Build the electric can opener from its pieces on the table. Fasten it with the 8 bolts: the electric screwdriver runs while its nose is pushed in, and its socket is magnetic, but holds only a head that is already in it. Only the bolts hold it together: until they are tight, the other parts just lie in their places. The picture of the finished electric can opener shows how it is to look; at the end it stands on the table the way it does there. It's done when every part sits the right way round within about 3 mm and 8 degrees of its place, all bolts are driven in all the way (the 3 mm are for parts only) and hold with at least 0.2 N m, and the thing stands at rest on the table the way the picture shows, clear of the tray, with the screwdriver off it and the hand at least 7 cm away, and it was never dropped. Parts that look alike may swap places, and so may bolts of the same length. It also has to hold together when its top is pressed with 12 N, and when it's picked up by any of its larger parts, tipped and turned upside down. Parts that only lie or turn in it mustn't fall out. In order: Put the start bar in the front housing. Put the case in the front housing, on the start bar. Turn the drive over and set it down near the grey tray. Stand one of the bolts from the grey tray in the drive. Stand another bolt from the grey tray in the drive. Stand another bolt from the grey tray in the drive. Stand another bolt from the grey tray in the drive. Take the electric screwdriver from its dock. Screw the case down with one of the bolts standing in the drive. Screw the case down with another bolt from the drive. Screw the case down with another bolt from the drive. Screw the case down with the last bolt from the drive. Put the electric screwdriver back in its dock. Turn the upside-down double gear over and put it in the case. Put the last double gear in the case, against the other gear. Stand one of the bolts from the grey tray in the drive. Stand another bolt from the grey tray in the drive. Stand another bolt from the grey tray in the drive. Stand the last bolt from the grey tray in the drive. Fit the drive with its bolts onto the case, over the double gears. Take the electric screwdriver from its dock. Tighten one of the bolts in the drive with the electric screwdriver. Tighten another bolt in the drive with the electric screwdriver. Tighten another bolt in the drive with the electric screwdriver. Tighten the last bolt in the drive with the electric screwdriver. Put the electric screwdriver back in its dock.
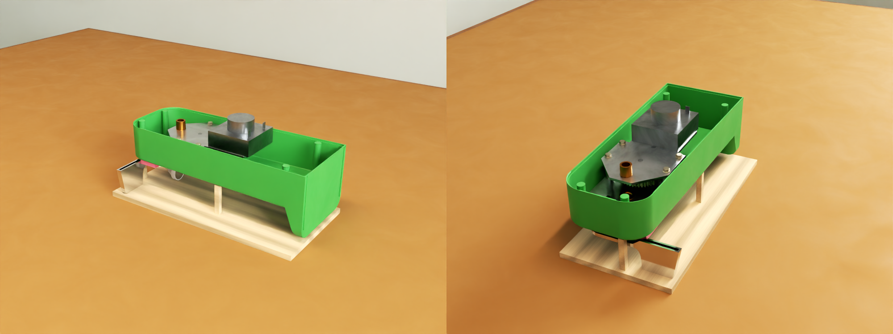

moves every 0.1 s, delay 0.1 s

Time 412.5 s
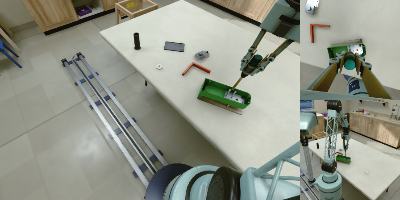C557 R608608359499600501574501433033e572441282 E502557

R499512501
R500508501
hold
hold
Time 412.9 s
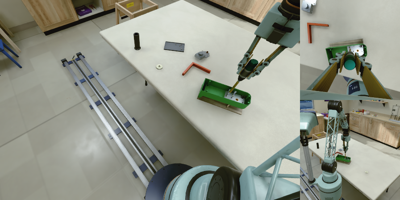C557 R608611360500600501574501433033e574442285 E502557

R500499499
hold
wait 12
R500500500
R500501500
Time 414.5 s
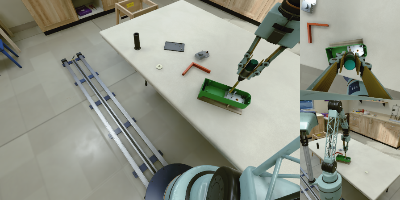C557 R608611360500600501574501433033e574442285 E502557

R499502499
R499502499
R500501500
R500501501
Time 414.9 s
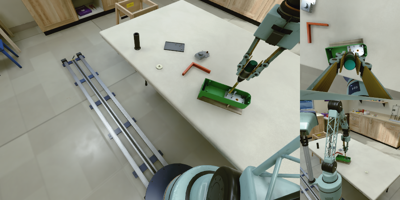C557 R607613359500600501574501433033e574442285 E502557

hold
R499501501
R500500499
R502500498
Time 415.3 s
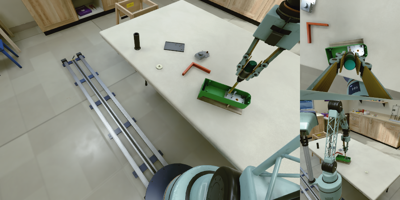C557 R607613360500600501574501433033e574442286 E502557

R501499500
R500500502
R498500501
R499500498
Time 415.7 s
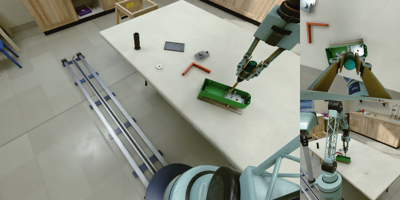C557 R607613360500600501574501433033e574442286 E502557

R500500498
R502499501
R500499502
R497499500
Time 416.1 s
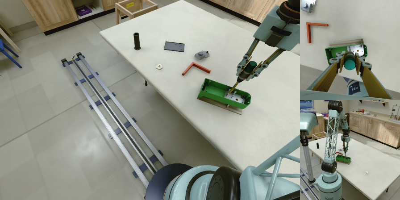C557 R607613360499600501574501433033e574442286 E502557

R498500499
R502500498
R502500500
R500500500
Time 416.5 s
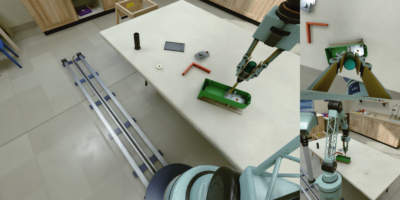C557 R607614359499600501574502433033e574442286 E502557

R499501501
hold
hold
hold
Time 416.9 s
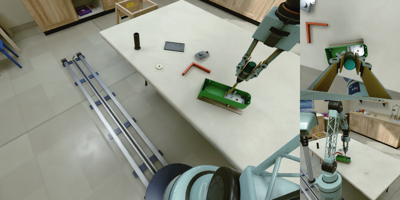C557 R607614360500600501574501433033e574442286 E502557

hold
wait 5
R500501500
R500503500
R500504500
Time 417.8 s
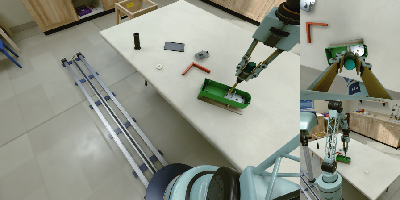C557 R607615360500600501574501433033e574443287 E502557

R500504499
R500504500
R500503500
R500504500
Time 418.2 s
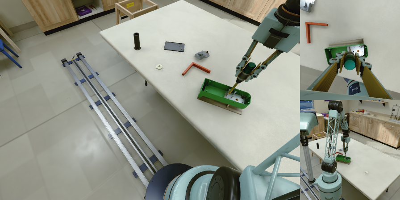C557 R607615360500600501574501433033e575443287 E502557

hold
R499504500
R500504500
hold
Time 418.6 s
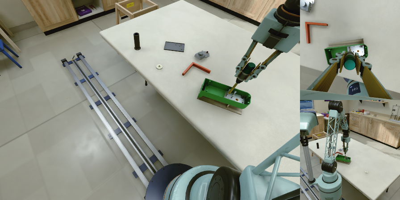C557 R607616360500600501574501433033e575443288 E502557

R500504499
hold
R499505500
hold
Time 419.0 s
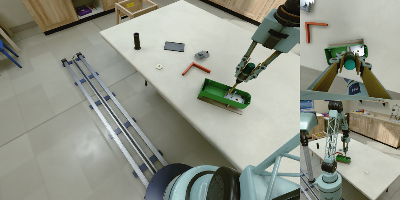C557 R607616360500600501574501433033e575443288 E502557

hold
hold
R500505499
hold
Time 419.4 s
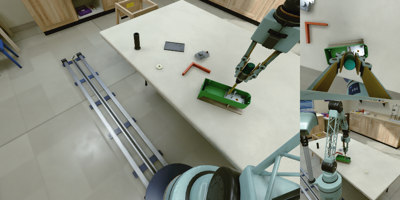C557 R607616360500600501574501433033e575443288 E502557

hold
hold
R500505500
hold
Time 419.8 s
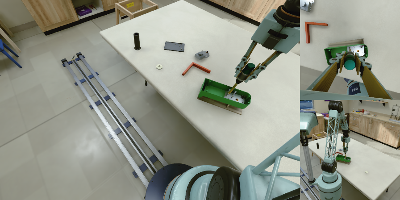C557 R607616360500600501574501433033e575443288 E502557

hold
hold
R499505499
hold
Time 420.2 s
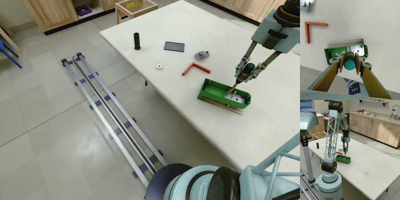C557 R607616360500600501574501433033e575443288 E502557

hold
R500505500
hold
hold
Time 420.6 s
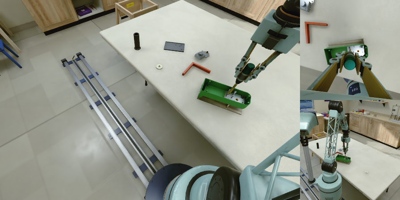C557 R607616360500600501574501433033e575443288 E502557

hold
hold
hold
hold
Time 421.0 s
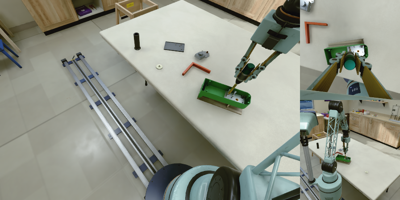C557 R607616360500600501574501433033e575443288 E502557

hold
hold
hold
hold
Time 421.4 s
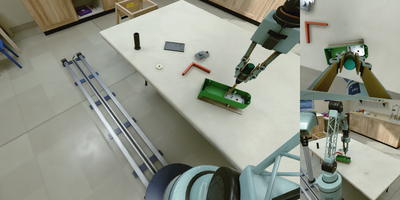C557 R607617360500600501574501433033e575443288 E502557

hold
hold
hold
hold
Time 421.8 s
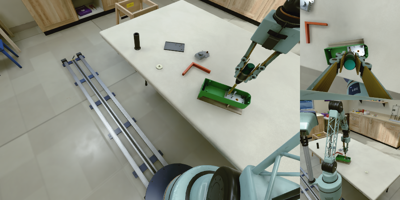C557 R607617360499600501574501433033e575443288 E502557

hold
R500502500500499500500
R500500500500497500500
R500498500500496500500
R500497500500496500500
R500497500500497500500
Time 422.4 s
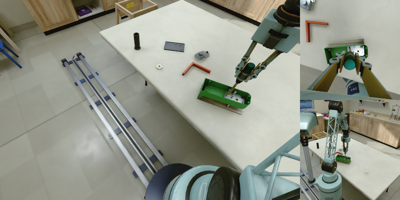C557 R607616360499600501576501435033e575443288 E502557

R500496500
R500493500
R500492500
R500493500
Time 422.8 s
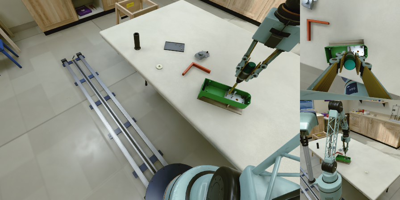C557 R607614360499600501578501437033e574442286 E502557

R500494500
R499495500
hold
hold
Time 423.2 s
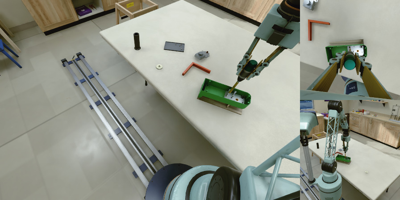C557 R607612360499600501578501437033e573442285 E502557

hold
hold
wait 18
R500495500
R501488500
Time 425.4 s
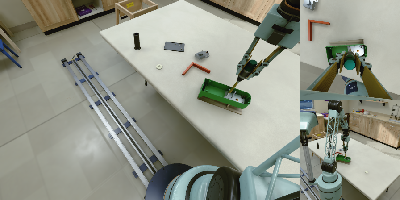C557 R607612360499600501578501437033e573442285 E502557

R500482501
R500480503
R500483510
R500486519
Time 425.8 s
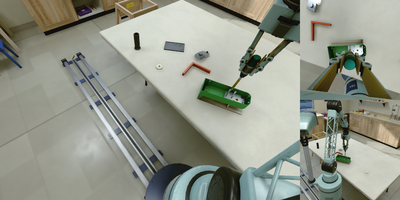C557 R607604362500600501578501437033e571441281 E502557

R498491531
R497494542
R496499549
R496503550
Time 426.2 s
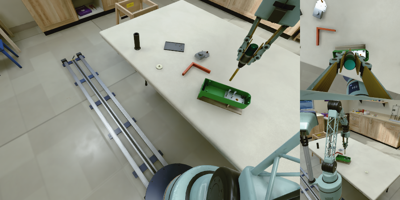C557 R606602377500600499578500437033e573444292 E502557

R496505550
R496506550
R495507551
R494509550
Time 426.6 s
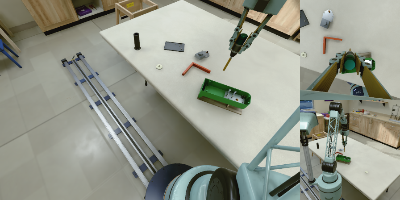C557 R604604398499600499578500437033e575450308 E502557

R495510550
R496510549
R497510549
R496510550
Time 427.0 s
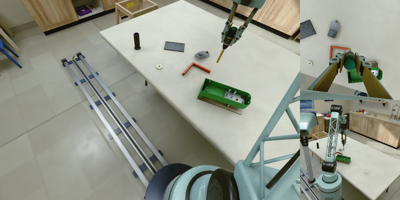C557 R602608418499600499578500437033e577459324 E502557

R496512549
R497514548
R497516544
R496517539
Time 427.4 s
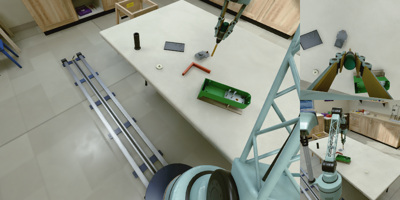C557 R601614437499600498578500437033e577470340 E502557

R497518529503500499500
R499518519
R500516509
R501513504
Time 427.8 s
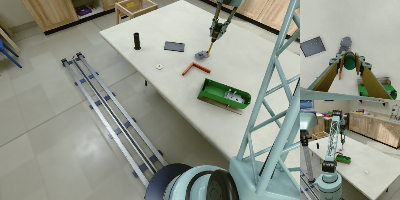C557 R600621446500600500578500437033e577477348 E502557

R501507500
hold
R500499499
R500499500
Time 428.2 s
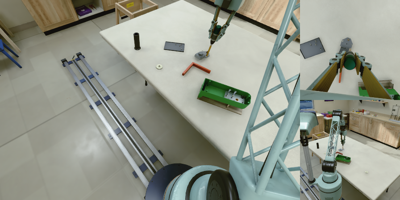C557 R600624447500600501578501437033e578477348 E502557

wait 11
R500500500
R500501500
R500503500
R500503500
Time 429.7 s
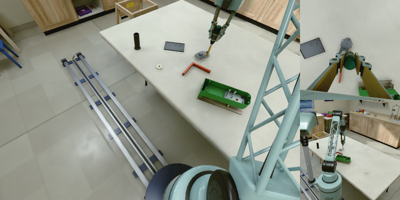C557 R600624447500600501578501437033e578477349 E502557

R500502500
R500501500
R500501500500494500500
R501501500500479501500
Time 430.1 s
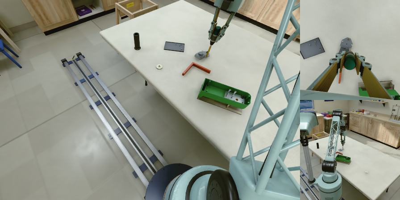C557 R600625447500600501578501438033e578478349 E502557

R502501500500465501500
R502501500500459500500
R501501500500459500500
R501501499500459499500
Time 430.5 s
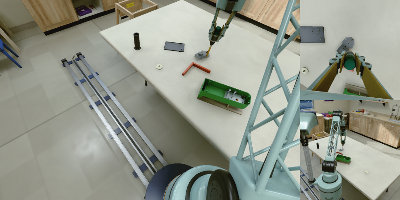C557 R600625447499600501598501482033e579478350 E502557

R501501499500459499500
R502501498500459499500
R502501499500472499500
R502502500500502499500
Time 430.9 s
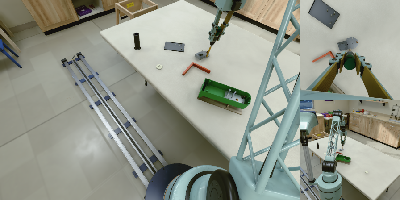C557 R600625447498600501592501539033e579478349 E502557

R500502501499529499500
R499502500499540499500
R498502500499542499500
R500500499500542499500
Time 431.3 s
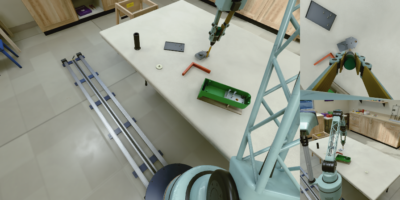C557 R600626447498600501600502502033e579478349 E502557

R501501500500541499500
R500501501499541500500
R500501501499535499500
R499501501500519499500
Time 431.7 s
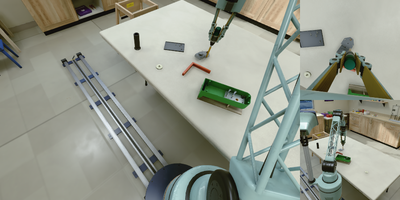C557 R600626447498600501584502446033e579478349 E502557

R499501499500506499500
R500502500
R500503500
hold
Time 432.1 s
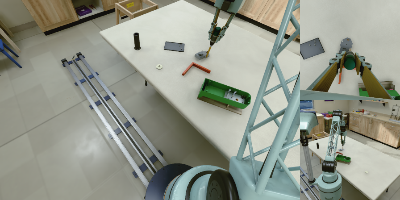C557 R600626447499600501578501437033e578478349 E502557

R500503500
R500503500
hold
R500503499
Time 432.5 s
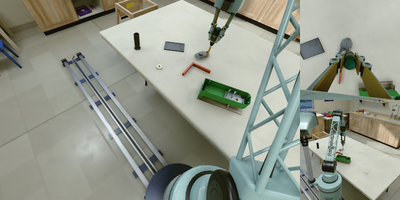C557 R600626447499600501578501437033e578478350 E502557

R500504499
hold
R500503500
R501501500
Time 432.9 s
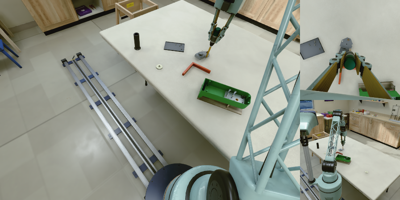C557 R600627447499600501578501437033e579478350 E502557

R501500500
R500500500
R500500500
hold
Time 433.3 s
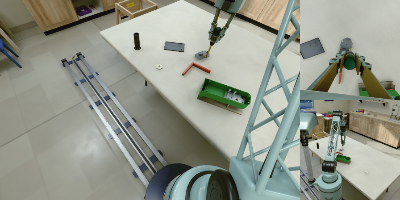C557 R600626447499600501578502437033e579478349 E502557

hold
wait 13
R500500500
R501499499
R501497499
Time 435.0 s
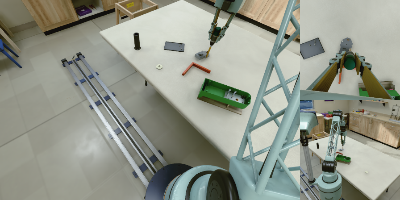C557 R600626447499600501578501437033e579478349 E502557

R501495500
R500493500
R500491500
R500489500
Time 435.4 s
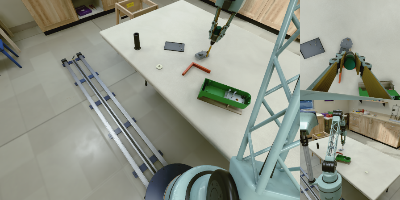C557 R600624446499600501578502437033e578477348 E502557

R501486502
R501483503
R502481503
R502483502
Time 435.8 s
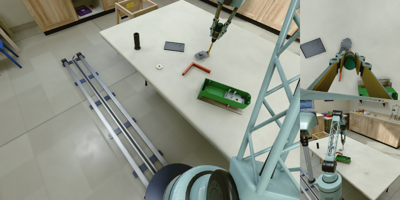C557 R601618447499600501578501437033e578476347 E502557

R502487501
R501493501
hold
R500499500
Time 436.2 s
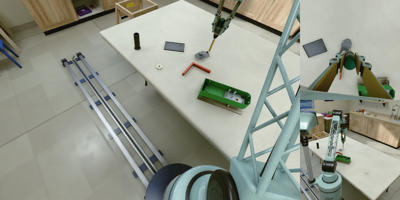C557 R602614448499600501578501437033e578475346 E502557

R500499500
hold
hold
hold
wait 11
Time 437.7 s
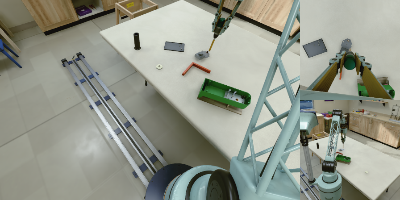C557 R602614448499600501578501437033e578475346 E502557

hold
R500496496
R500493489
R500488478
R500484468
R500481458
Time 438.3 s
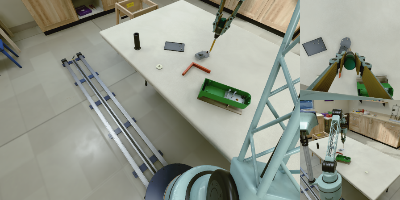C557 R602611442500600502578501437033e577469338 E502557

R500480452
R500481448
R501482446
R502484446
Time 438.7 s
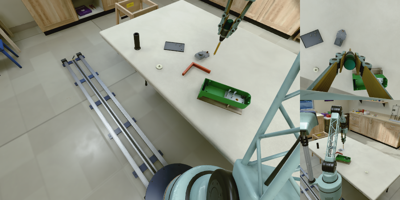C557 R602604422500600503578502437033e575457320 E502557

R502484447
R501485448
R501487449
R501489449
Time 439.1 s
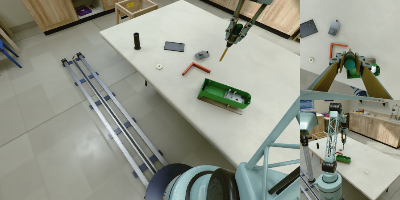C557 R602598400500600503578502437033e573448302 E502557

R501491448
R502491447
R502493447
R501496447
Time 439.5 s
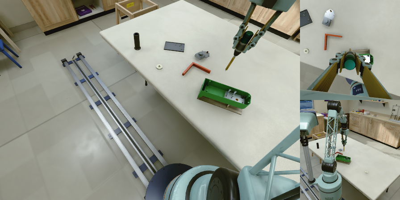C557 R603595381500600503578502437033e571443288 E502557

R500501446
R500507451
R501512457
R501519470
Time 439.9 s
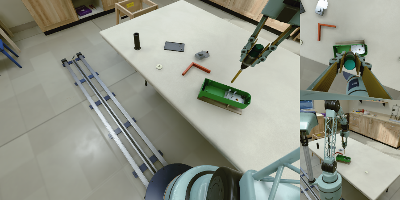C557 R603596358499600503578502437033e567438270 E502557

R501524483
R501526494
R500523498
R500517500
